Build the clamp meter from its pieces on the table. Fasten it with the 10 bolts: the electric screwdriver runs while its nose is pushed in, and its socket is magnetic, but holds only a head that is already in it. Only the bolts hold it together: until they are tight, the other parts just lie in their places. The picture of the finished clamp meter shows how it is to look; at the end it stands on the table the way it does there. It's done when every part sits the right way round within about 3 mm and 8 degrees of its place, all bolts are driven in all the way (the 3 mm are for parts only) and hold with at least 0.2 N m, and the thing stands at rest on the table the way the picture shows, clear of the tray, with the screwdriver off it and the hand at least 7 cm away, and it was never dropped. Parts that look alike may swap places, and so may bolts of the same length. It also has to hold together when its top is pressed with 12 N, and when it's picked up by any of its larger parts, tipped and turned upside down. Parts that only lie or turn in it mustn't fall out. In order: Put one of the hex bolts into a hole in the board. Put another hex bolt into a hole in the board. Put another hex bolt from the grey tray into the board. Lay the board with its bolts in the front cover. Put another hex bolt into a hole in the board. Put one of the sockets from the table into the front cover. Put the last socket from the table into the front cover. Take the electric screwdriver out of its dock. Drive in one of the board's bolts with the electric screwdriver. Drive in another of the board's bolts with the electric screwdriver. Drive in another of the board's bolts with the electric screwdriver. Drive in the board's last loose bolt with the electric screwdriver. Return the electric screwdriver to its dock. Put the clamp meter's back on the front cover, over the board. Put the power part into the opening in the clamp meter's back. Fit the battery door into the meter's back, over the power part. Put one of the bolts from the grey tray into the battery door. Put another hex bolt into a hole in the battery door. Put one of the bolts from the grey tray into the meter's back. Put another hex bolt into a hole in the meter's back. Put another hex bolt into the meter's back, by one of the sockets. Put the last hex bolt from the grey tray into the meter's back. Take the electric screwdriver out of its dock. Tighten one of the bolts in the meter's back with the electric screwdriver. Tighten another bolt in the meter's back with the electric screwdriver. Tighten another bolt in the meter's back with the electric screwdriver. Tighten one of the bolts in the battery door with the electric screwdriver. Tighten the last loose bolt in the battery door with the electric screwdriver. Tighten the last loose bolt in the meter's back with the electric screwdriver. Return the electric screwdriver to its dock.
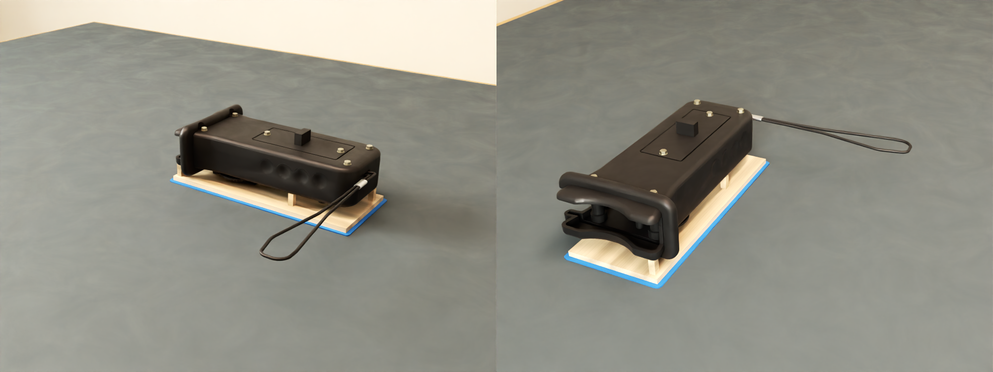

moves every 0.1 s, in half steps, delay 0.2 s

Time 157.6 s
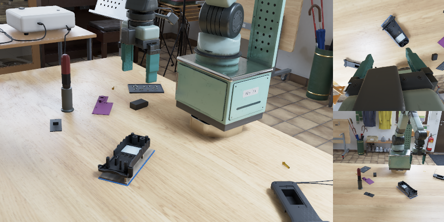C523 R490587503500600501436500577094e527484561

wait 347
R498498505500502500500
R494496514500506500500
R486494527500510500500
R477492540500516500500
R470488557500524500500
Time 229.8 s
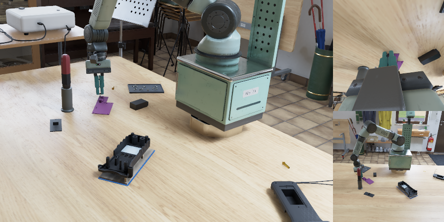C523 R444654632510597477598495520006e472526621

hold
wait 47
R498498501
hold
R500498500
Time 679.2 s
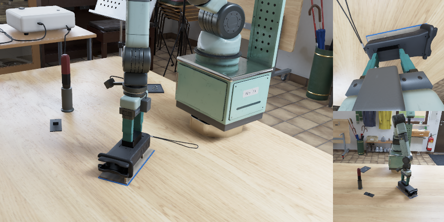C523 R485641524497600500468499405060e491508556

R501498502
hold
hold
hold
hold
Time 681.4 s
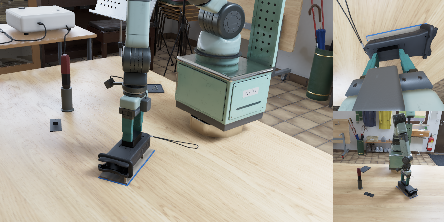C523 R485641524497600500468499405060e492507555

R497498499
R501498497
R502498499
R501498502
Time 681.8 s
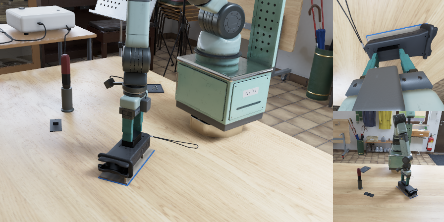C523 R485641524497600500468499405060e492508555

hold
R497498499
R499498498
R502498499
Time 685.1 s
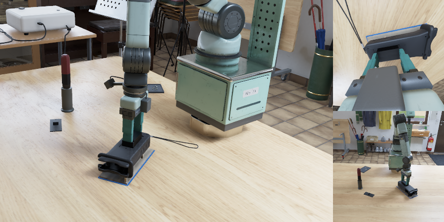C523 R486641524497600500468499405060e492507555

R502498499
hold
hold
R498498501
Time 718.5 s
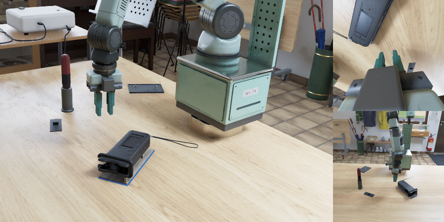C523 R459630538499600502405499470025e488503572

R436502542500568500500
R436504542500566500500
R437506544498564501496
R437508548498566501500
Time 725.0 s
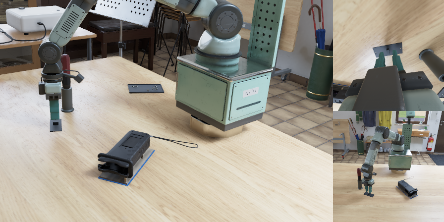C523 R415653572501600501475499597024e467532580

R502536499
R501534497
R502520499
hold
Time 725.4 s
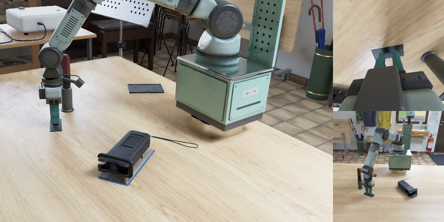C523 R416659572501600501475499597024e465536579

hold
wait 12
R500500500500498500476
hold
hold
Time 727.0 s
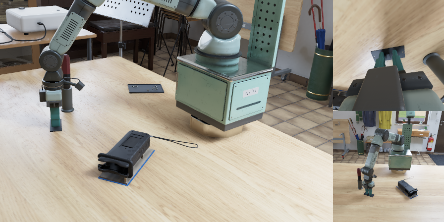C523 R416659572501600501475499597024e465536579

hold
hold
hold
hold
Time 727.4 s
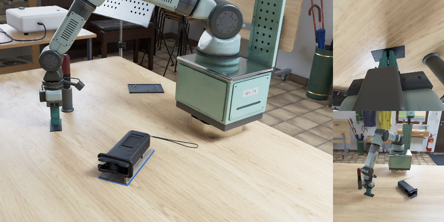C523 R416659572501600501474499597007e465536579

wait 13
R499496498
R499490498
R502486499
R504482498
R504474498500498500500
R507466492500492500500
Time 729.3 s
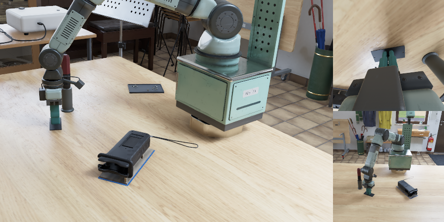C523 R416657572501600501474499597007e466534579

R515456484500482500500
R521444474500474500500
R529434468500466500500
R538428464500456500500
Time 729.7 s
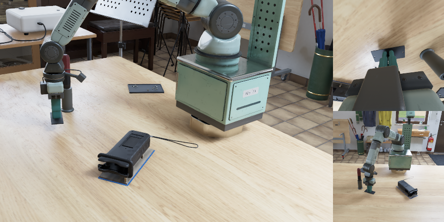C523 R418649569501600501465499594007e470526579

R546430458502448499500
R552440455501444497500
R555450453499438498500
R556466455500438500500
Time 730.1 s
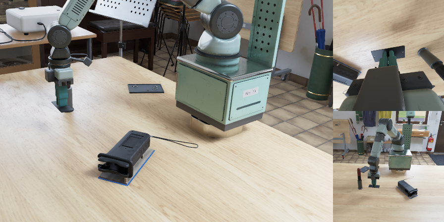C523 R427634561500600501435499576007e478512577

R559482452502436499500
R561494451502434499500
R562498454500434500500
R565496455500432500500
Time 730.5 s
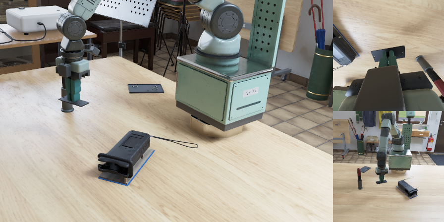C523 R439627550500600502407499538007e484505575

R567498454502432499500
R566502457502434499500
R569504458500432500500
R568508461500434500500
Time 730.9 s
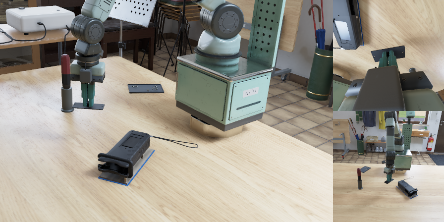C523 R453627541499600502401499488007e489502572

R570512462500434500500
R568518462500434500500
R565526464500434500500
R558534468500438500500
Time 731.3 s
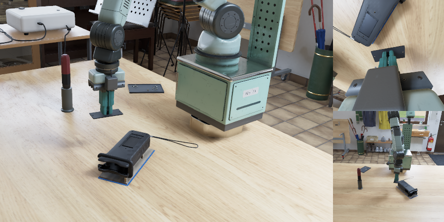C523 R470630531497600501423499436007e492501567

R553540472500444500500
R543538479500454500500
R534532483500466500500
R523522489500478500500
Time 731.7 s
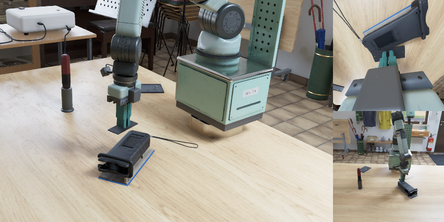C523 R481637525497600501453499412007e493505558

R513516496500488500500
R505510497
R502504499500498500500
hold
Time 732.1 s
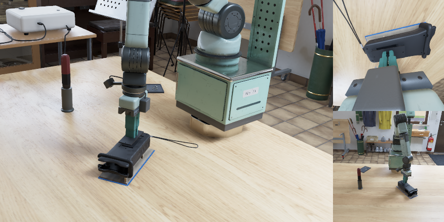C523 R485642523497600500467499406007e493508553

hold
hold
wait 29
R499506498
R499514498500498500500
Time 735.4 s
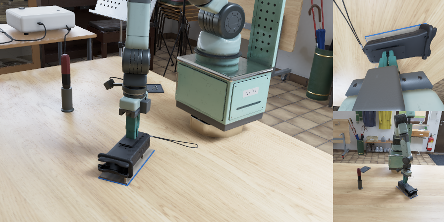C523 R485642523497600500467499405007e493508553

R500514500499498498500
R500508500
hold
hold
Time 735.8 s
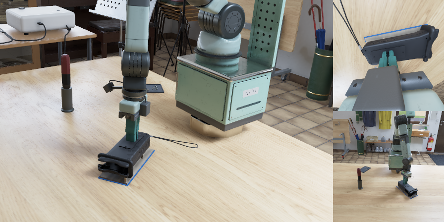C523 R485644523498600500468499405007e492510552

hold
hold
hold
hold
hold
R500502500
hold
hold
R500502500
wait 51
R501502502
hold
R498502501
R500502500
hold
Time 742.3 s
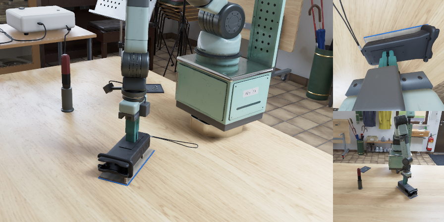C523 R485644523498600500468499405007e492510552

hold
hold
R500502500
hold
R500502500
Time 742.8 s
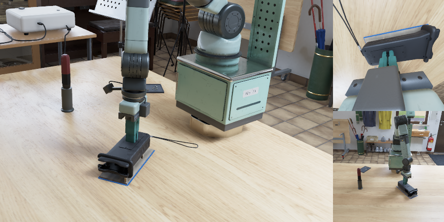C523 R485645523498600500468499405007e492510552

R500502500
hold
R500502500
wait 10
R500502500500500500515
R500502500500500500511
hold
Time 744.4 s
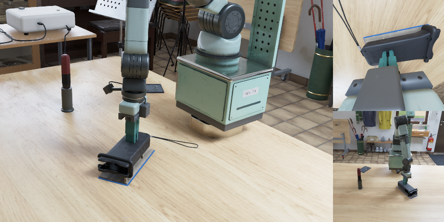C523 R485645523497600500468499405007e492510552

hold
hold
hold
hold
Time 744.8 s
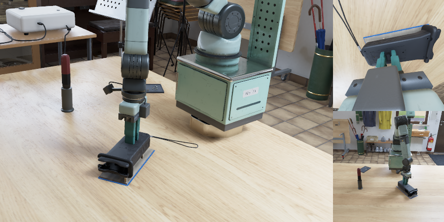C523 R485645523497600500468499405018e492511551

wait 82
R500496500
R500494500
R500488500
R499484503
R496482506499500498500
R494480516497500495500
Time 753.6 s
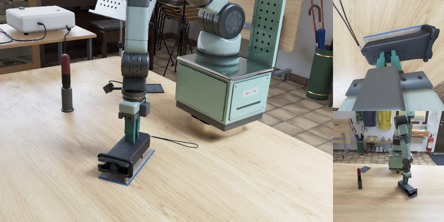C523 R485643523497600500468499405018e492509553

R490478534497504490500
R485474552496506487503
R481472567494506483500
R478470579491508478493
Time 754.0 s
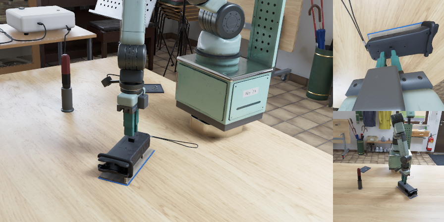C523 R483639528503600498467499406018e487506567

R476472589490508476500
R475474601490510474490
R480476601490510474500
R483480602490510474500
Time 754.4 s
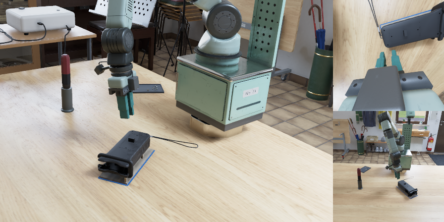C523 R478632549520597490460499408011e480507599

R487488602489508477500
R491494605489508477500
R496500606488510475500
R499502609488510475500
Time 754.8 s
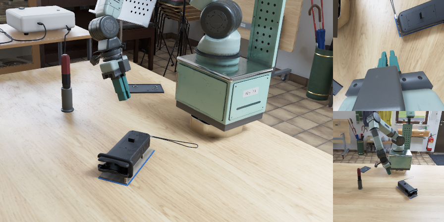C523 R475628572537591480454499411011e482513628

R502498606489510477500
R502494606487510477500
R504492609487508477500
R510492608488508479500
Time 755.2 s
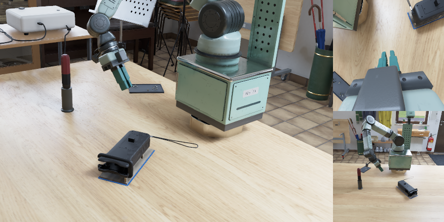C523 R475628592549582469448499415011e490522649

R516494612489510481500
R520496606490508483500
R524502606490508485500
R525508601495508489500
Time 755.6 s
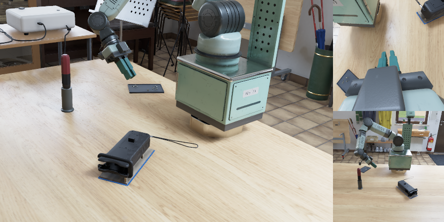C523 R478626616557570458442499419011e499528662

R528512604497510493500
R531516601498508496500
R534524593499508498500
R535532590499508498500
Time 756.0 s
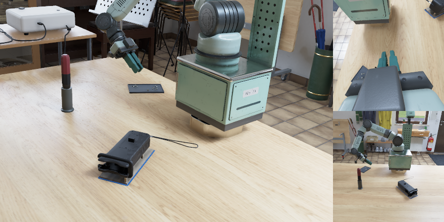C523 R484628639559564450436499423011e507533670

R534542588500508500500e534544533
R535550587502508499500
R536558583502508499500
R532560571500506500500
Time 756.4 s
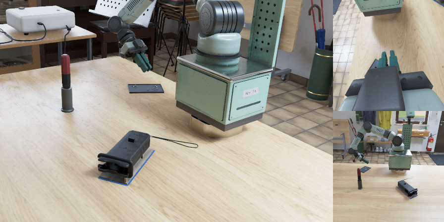C523 R491636658556563446431499427011e515542677

R526562559500504500500
R518556542503504501500
R514544529
R511532519
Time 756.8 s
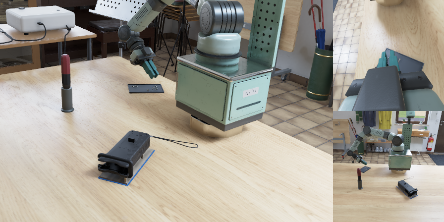C523 R498650673553563443427499431011e517555681

R507520510500500500500
R502512504
hold
hold
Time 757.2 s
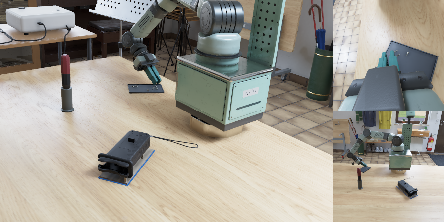C523 R500655676553563443427500432011e517559681

hold
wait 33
R500502500
R498508501
R496512502
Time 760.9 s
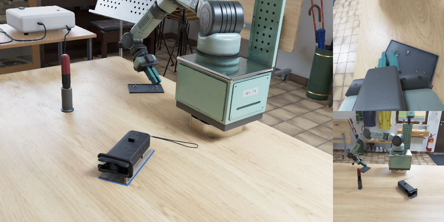C523 R500655676553563443427500432011e517559681

R498510501
hold
hold
hold
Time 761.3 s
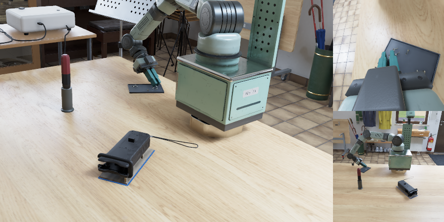C523 R499657676553563443427500432011e517561681

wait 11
R500500500500500500489
hold
hold
hold
hold
